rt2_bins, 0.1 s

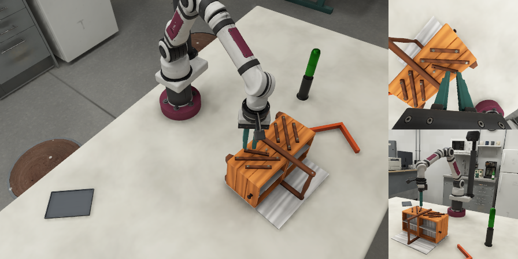R 401 -122 189, -2 0 -100, -82 -57 1, 15. Camera 645 -603 921, -44 45 -78, 77 64 -6

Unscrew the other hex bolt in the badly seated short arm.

0 134 133 129 128 126 128 216
